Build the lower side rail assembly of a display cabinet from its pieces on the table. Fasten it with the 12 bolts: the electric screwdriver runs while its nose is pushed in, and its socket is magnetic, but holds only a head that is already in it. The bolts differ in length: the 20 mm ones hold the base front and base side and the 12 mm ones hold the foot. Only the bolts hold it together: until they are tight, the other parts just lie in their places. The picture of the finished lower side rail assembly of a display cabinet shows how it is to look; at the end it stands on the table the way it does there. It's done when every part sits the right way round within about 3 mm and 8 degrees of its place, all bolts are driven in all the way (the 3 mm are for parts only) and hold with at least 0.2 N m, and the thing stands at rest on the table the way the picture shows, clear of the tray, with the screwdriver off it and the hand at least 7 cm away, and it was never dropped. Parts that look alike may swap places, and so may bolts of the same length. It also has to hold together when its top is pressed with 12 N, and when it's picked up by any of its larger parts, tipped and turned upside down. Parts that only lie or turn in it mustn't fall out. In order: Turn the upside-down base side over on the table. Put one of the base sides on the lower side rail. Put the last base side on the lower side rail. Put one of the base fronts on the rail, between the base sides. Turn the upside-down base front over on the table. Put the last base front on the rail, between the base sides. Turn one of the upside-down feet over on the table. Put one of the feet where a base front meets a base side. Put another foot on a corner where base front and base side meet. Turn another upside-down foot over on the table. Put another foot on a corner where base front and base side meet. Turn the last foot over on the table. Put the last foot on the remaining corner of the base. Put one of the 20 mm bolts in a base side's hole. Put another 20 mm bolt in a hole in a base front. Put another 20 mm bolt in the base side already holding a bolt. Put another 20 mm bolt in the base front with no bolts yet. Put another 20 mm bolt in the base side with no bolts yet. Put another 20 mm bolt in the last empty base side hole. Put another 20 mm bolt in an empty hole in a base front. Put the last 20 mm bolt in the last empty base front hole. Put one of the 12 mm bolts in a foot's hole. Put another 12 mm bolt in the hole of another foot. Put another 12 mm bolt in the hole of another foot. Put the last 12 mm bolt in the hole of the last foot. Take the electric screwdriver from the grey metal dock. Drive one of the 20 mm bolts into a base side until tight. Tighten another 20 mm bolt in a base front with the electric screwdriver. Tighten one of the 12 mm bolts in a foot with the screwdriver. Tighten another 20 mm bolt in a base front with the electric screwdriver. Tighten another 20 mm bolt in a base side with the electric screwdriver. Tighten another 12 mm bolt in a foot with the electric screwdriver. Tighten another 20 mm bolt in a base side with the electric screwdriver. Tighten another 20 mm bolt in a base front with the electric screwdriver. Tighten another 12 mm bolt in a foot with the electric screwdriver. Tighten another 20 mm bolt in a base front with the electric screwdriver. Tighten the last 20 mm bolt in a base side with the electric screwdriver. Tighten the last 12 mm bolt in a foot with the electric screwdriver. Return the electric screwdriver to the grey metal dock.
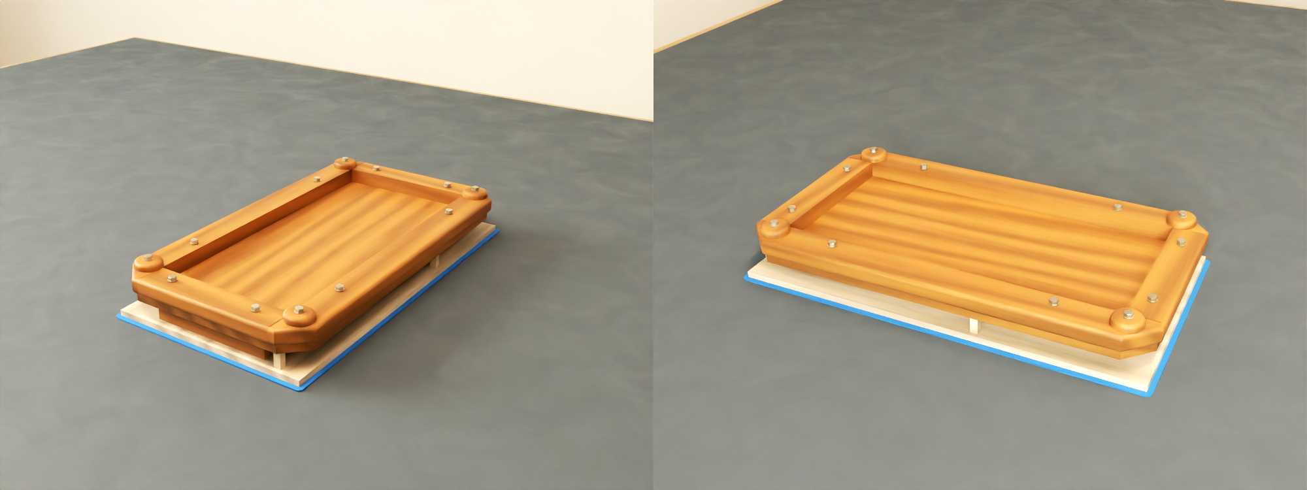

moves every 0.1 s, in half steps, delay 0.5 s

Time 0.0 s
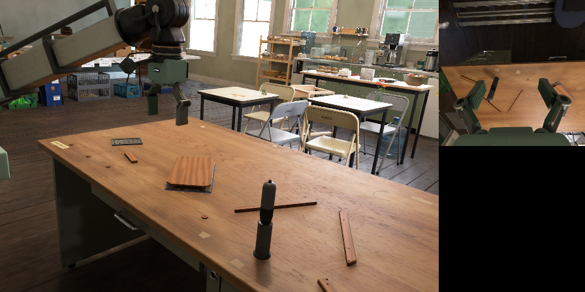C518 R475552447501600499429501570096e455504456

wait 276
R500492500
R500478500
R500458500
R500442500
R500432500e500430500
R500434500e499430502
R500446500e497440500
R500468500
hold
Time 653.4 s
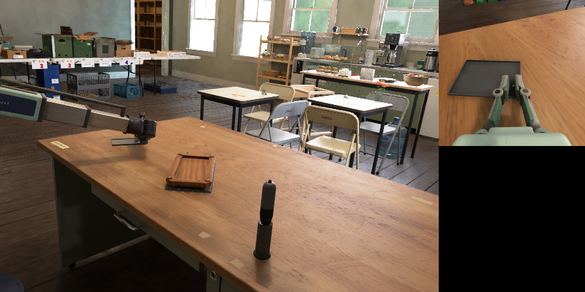C518 R409640688468547582593498538011e404606628

R498498499500518500500
R498494499
R501490498
R503488500
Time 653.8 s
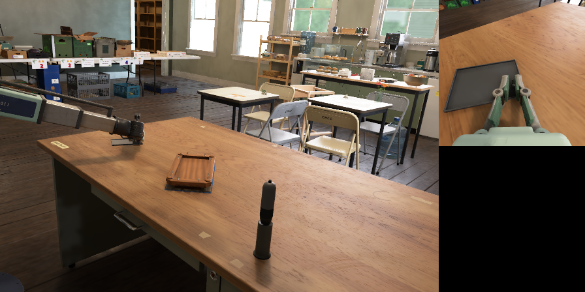C518 R408641688490547588599499512011e391606625

R503490500
R503494500
hold
hold
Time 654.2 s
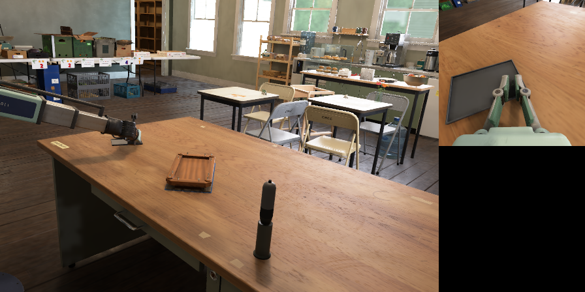C518 R408640687499547588600499502011e387606624

hold
hold
hold
hold
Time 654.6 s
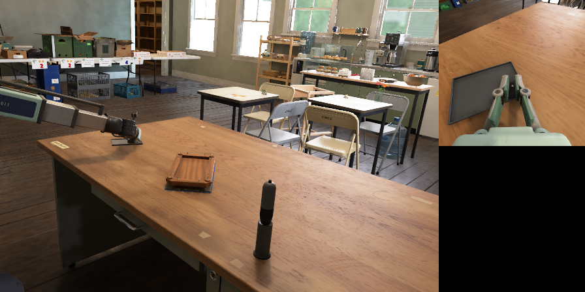C518 R408639687499547588600499502011e387604624

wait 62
R500502500500496500500
R500506500500494500500
R500512500500492500500
R500514500
R500512500500496500500
hold
R500504500500498500489
R500502500
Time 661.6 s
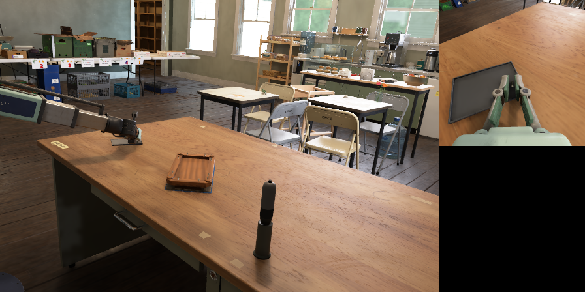C518 R408639687498547588600498504011e388605624

hold
hold
hold
hold
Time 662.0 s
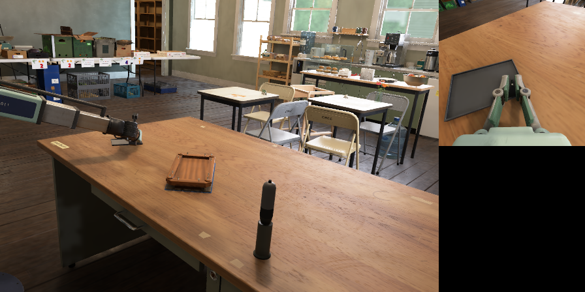C518 R408641687496547588600498506011e389606624

hold
hold
hold
hold
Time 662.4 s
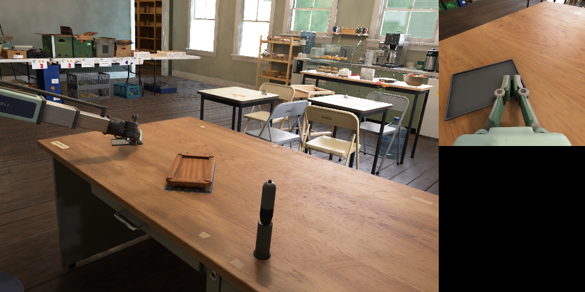C518 R408641687495547588600499506006e389607624

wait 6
R500500500
R500496500
R501490498498500499500
R502482497
R510476490493500500500
R527478475484500498500
R548478456471500499500
R570480432460500498500
R587480415450500499500
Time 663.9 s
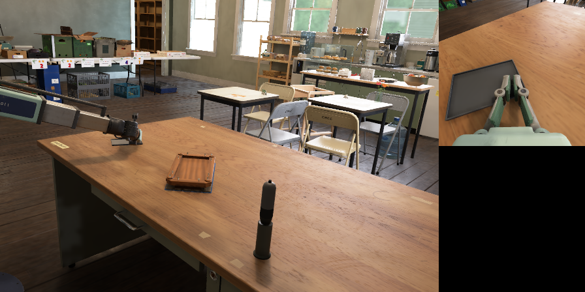C518 R408639687495547588600498506006e389605624

R599480406443500497500
R604480405441500497500
R608480402439500496500
R608478402438502498500
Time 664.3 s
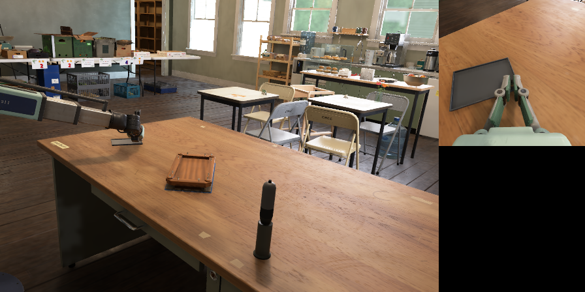C518 R416636680495560580600499507006e395597623

R608476400438502498500
R608472400438500498500
R606472399439500496500
R604472397439500496500
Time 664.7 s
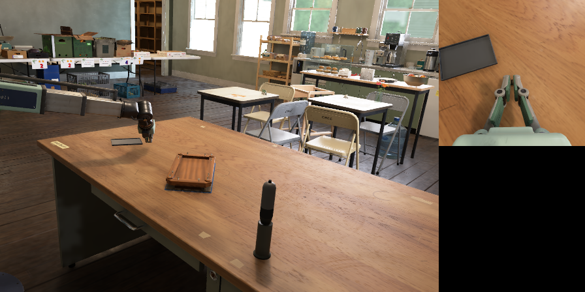C518 R432632665497582557600499507006e409584621

R603472399439500496500
R596478406442500498500
R584488420450500499500
R564502437461500500500
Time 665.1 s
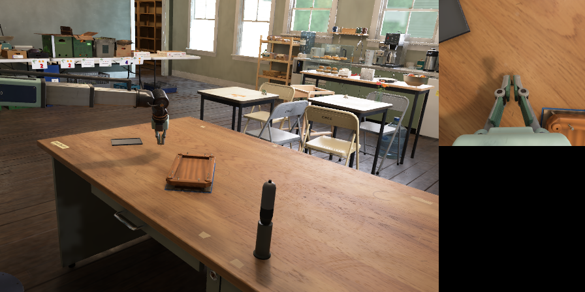C518 R447629651498595531600500507006e425573622

R540514460
R521518478487500498500
R509514491
hold
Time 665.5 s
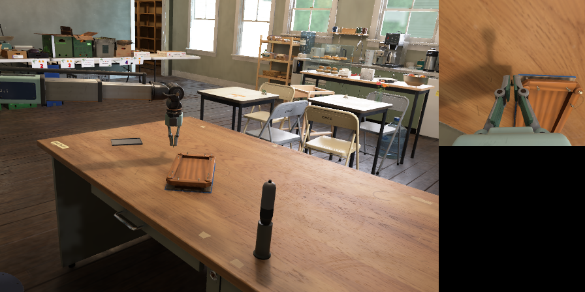C518 R463625636499600500600501507006e439567625

hold
hold
hold
hold
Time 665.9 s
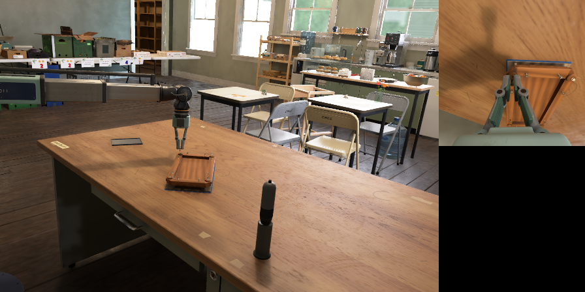C518 R468627630500599489600500506006e444570626

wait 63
R502504501500500503500
R502506501
R503508502
hold
R502506501
R502508501
R500508500499500502500
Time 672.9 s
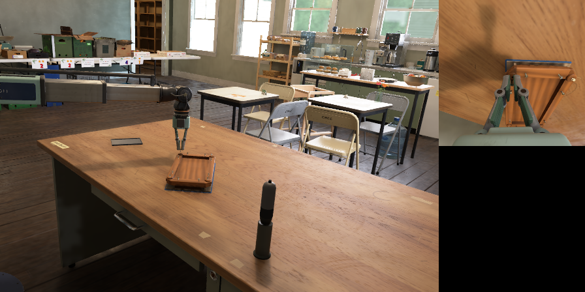C518 R468628630500599489600501507006e444570626

R500506500
R499504502
hold
R499502502
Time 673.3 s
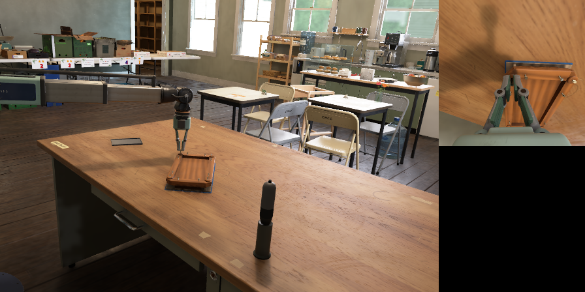C518 R469629631499599489600501507006e445571627

R497502500
hold
R497504500
R500504500
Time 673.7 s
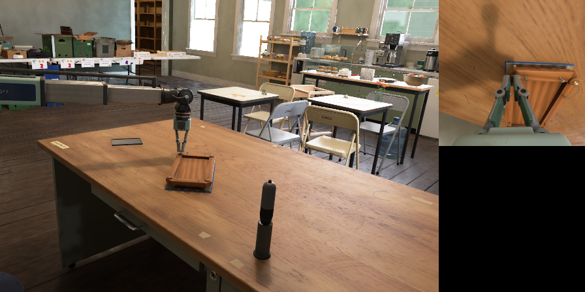C518 R469630631499599489600502506006e445572627

R500504500
hold
R500502500
hold
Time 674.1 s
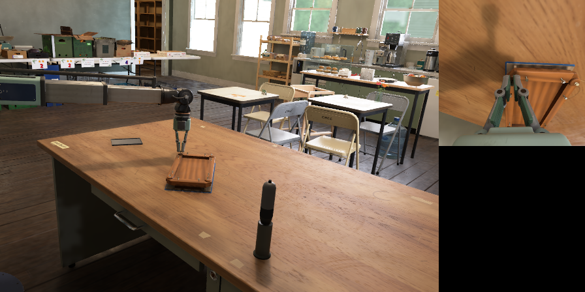C518 R468630631499599489600502506006e445572627

hold
hold
hold
hold
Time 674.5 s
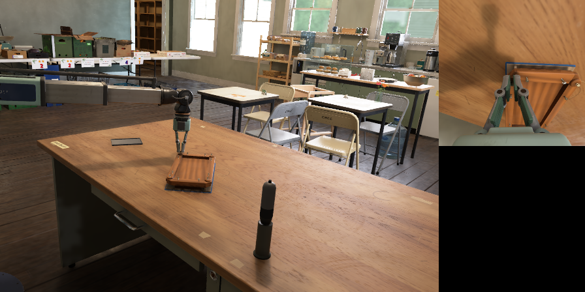C518 R468631631499599489600502506006e445573627

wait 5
R500502500
hold
R503504500
R503504500
R503504500
hold
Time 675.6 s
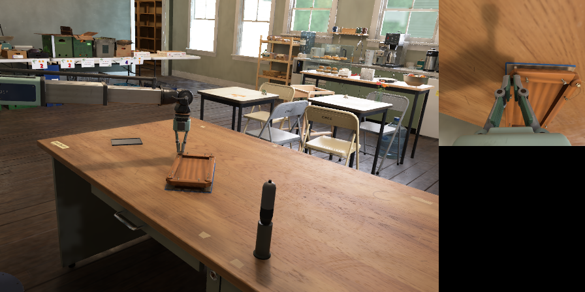C518 R468631631499599489600502506006e445573627

hold
R498504499
R497502498
hold
